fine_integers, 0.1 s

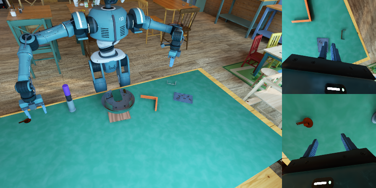R 399 -591 81, 0 -1 -100, -12 99 -1, 75. L 429 327 251, 0 0 -100, -64 77 0, 13. Base. Camera 1267 -357 876, -66 36 -66, 43 90 6
39950,-59054,8147,1871,-31341,102,7527,42889,32685,25141,10734,-29520,63,1335,0,0,0

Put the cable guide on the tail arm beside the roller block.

39938,-59119,8083,1871,-31339,88,7527,42889,32629,25171,10735,-29530,50,1335,-1724,-3017,-22
